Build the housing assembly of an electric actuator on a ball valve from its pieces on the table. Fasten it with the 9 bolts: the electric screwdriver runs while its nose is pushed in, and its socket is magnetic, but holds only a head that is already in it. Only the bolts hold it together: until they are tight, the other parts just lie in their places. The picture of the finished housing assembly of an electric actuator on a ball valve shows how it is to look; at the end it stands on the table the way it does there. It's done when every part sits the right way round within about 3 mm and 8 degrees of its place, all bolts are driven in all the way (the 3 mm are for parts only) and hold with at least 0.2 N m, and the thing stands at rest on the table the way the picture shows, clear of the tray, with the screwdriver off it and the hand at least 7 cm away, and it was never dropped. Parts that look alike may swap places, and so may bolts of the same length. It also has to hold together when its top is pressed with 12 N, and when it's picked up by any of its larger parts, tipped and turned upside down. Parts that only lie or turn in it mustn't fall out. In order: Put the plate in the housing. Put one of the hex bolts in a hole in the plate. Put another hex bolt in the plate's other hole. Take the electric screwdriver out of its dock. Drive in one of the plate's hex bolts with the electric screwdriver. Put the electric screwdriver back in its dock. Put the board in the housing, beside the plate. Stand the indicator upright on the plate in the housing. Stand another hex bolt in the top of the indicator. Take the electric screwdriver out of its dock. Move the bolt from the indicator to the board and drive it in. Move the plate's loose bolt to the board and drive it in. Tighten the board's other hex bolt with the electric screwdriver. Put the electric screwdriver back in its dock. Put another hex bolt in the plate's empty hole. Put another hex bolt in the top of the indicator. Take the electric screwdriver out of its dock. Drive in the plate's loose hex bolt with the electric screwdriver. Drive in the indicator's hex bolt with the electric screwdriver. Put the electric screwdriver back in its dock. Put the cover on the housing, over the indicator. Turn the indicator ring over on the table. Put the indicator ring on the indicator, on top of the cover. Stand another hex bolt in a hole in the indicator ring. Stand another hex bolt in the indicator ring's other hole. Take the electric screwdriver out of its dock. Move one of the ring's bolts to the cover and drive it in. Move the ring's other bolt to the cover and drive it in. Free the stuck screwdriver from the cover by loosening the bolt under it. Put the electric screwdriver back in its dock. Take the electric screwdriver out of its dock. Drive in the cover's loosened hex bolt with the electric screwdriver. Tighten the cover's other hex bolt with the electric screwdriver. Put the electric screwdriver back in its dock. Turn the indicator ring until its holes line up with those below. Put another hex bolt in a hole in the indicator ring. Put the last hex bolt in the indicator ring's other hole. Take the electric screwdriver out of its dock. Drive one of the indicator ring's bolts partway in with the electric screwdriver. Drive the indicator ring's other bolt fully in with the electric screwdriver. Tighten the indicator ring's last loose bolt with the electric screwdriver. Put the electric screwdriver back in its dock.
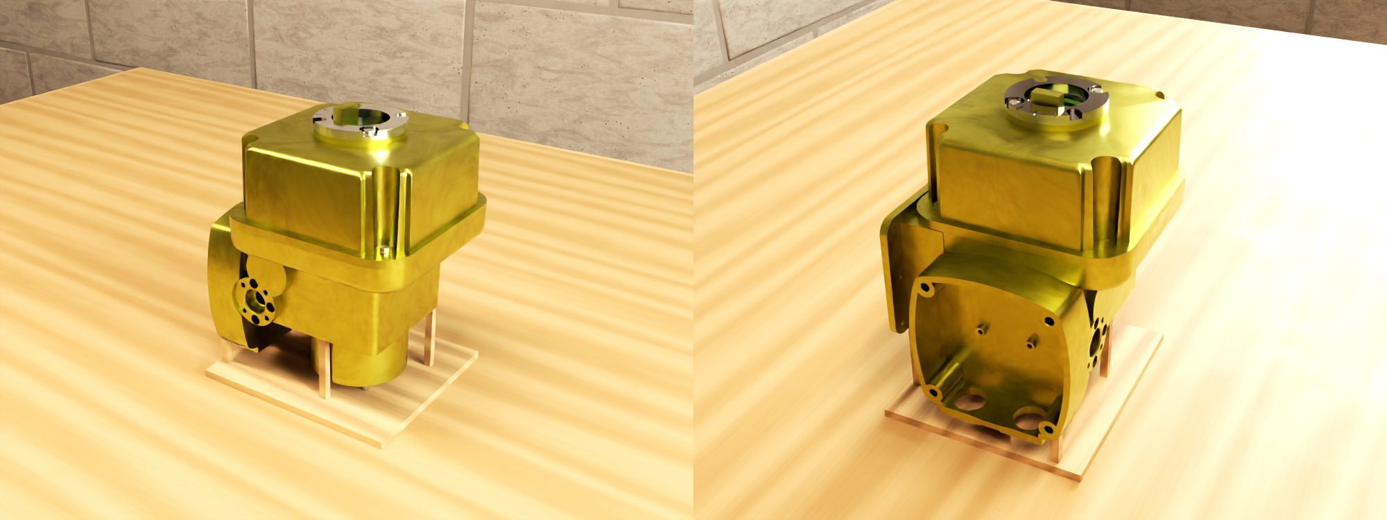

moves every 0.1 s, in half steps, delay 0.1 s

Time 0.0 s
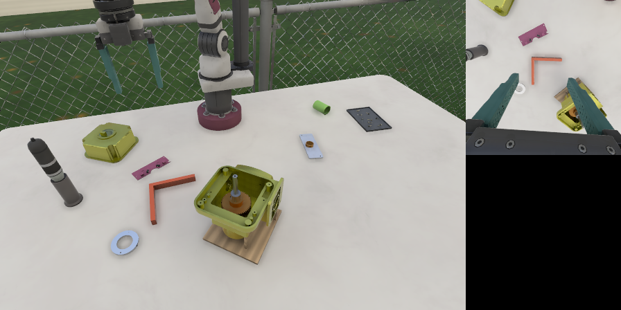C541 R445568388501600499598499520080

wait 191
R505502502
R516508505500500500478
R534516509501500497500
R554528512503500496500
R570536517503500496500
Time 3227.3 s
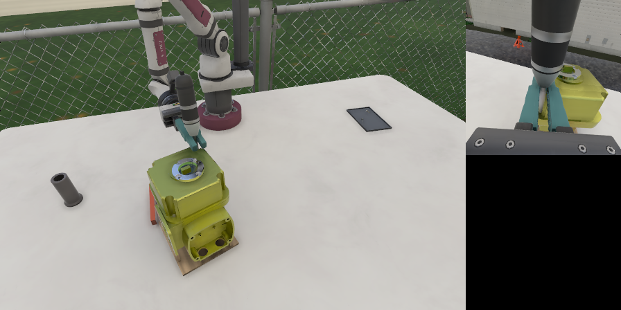C541 R479590361546515412412496453010

hold
hold
hold
hold
hold
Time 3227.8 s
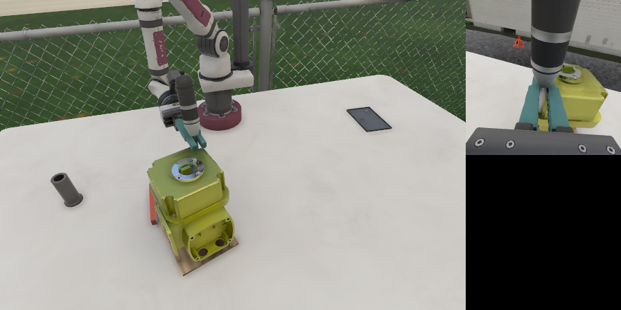C541 R479590361546515412412496453010

hold
hold
hold
hold
hold
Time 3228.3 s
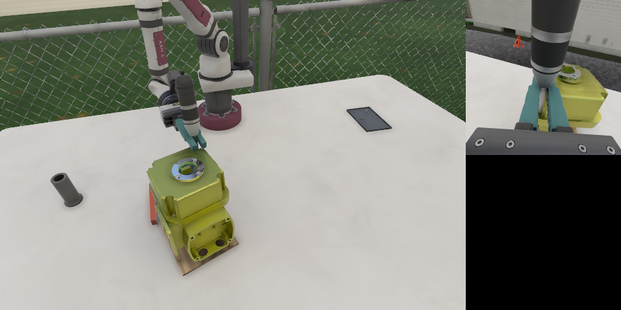C541 R479590361546515412412496453010

hold
hold
hold
hold
hold
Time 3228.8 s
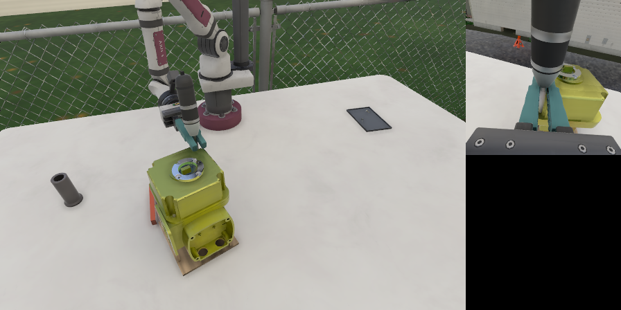C541 R479590361546515412412496453010

hold
hold
hold
hold
hold
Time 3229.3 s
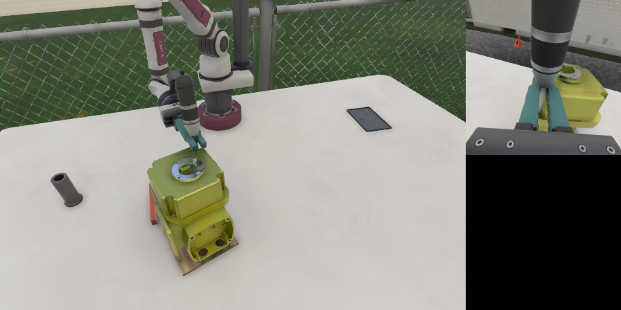C541 R479590361546515412412496453010

hold
hold
hold
hold
hold
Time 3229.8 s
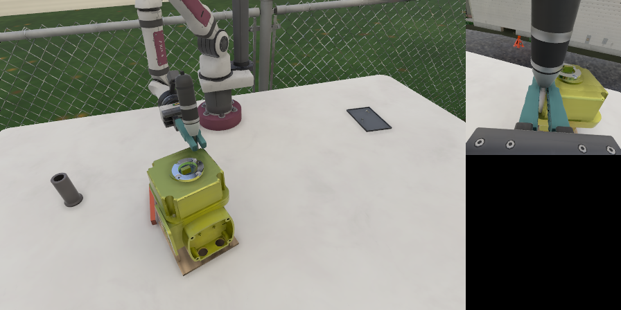C541 R479590361546515412412496453010

R500500500500500500504
hold
R501500502
hold
R498500501
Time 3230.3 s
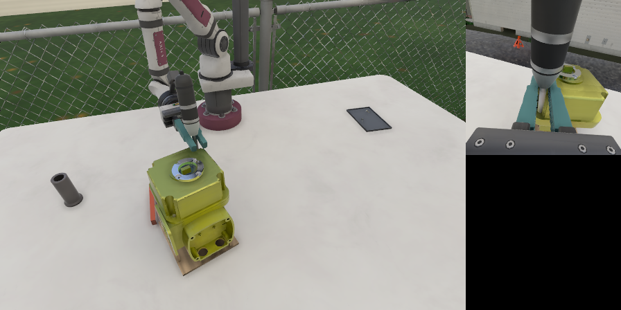C541 R479590361546515412412496453014

R496500505
R494502510
R494502510
R495502507
hold
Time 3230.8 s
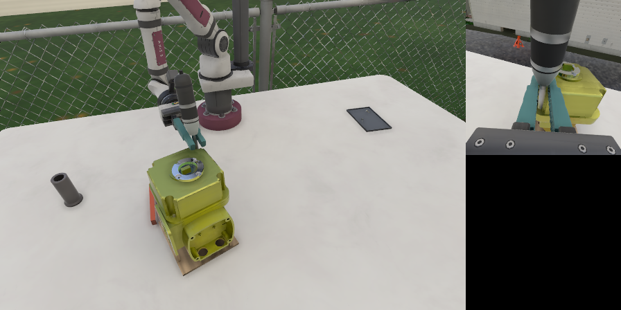C541 R478590363546515412412496453014

R499500503
hold
R500500500500500500486
hold
hold
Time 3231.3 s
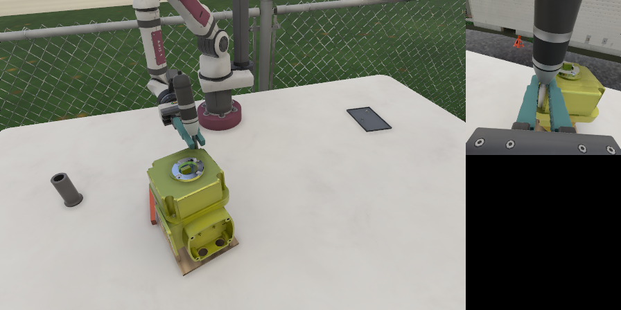C541 R478590363546515412412496453014

hold
hold
hold
hold
hold
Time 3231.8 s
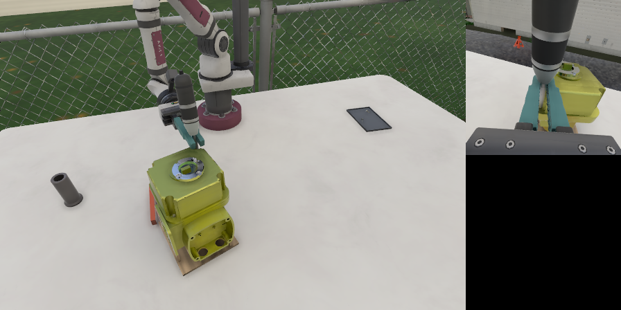C541 R478590363546514412412496453010

hold
hold
hold
hold
hold
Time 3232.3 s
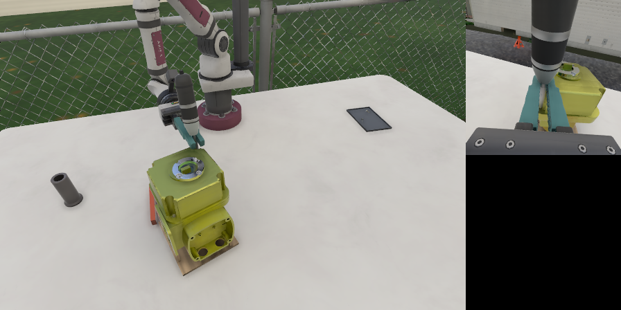C541 R478590363546514412412495453009

hold
hold
hold
hold
hold
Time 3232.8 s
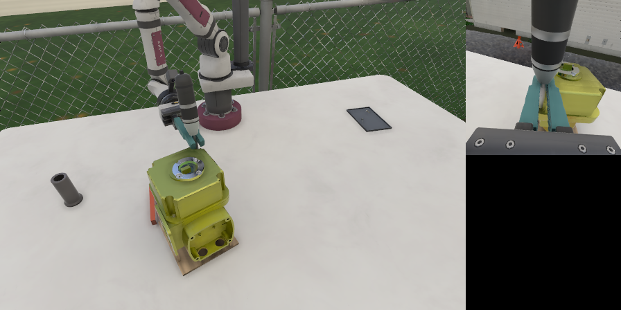C541 R478590363546514413412496453009

R499500498
hold
R500500496
hold
R500500496
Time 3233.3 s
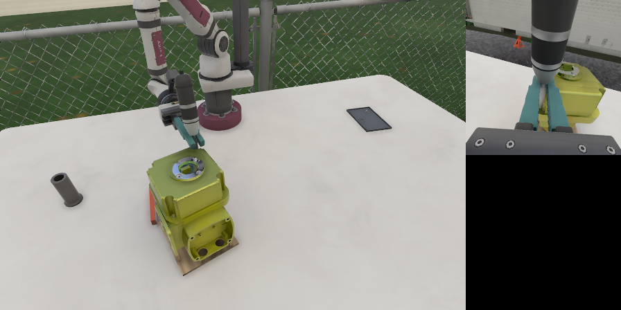C541 R478590363546515413412496453009

hold
R501500497500500500500
hold
hold
hold
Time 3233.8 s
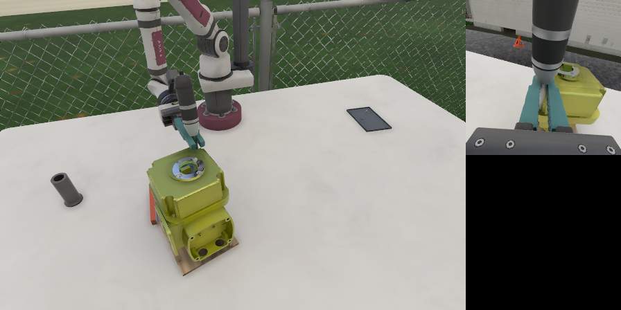C541 R478590362546515412412496453010

hold
hold
hold
hold
hold
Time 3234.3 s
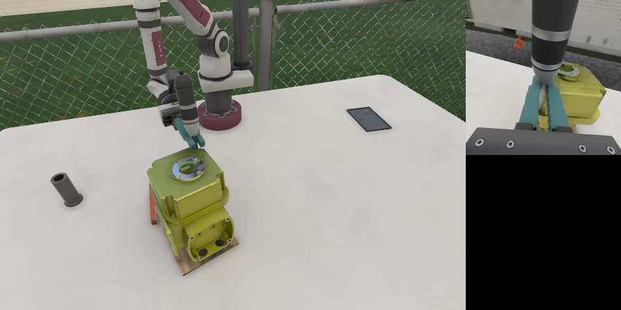C541 R478590362546515412412496453010

hold
hold
hold
hold
hold
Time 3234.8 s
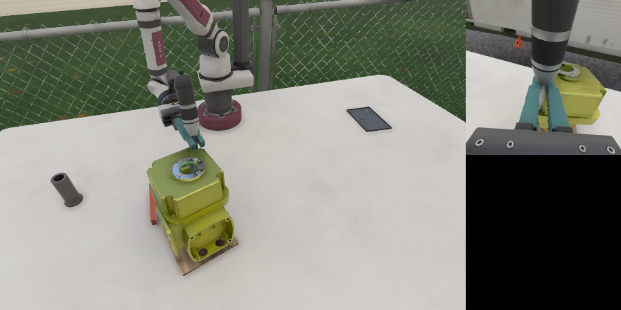C541 R478590362546515413412496453009

hold
hold
hold
hold
hold
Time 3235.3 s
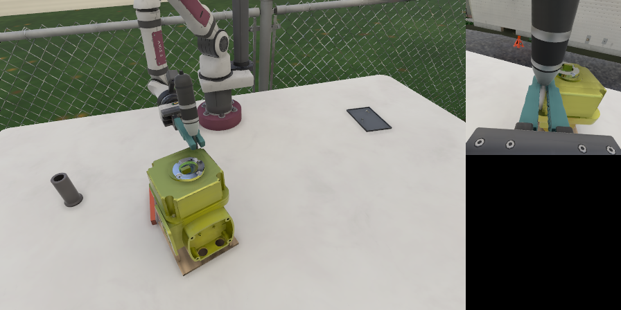C541 R478590362546515412412496453010

hold
hold
hold
hold
hold
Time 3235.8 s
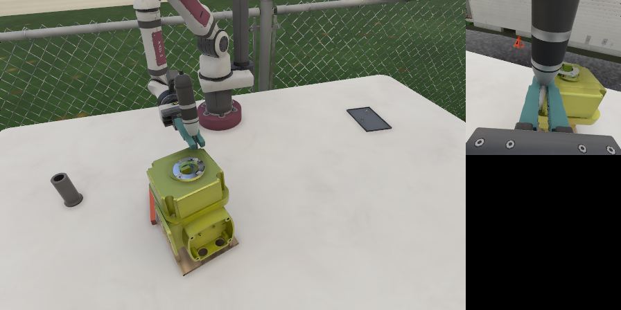C541 R478590362546515412412496453009

hold
hold
hold
hold
hold
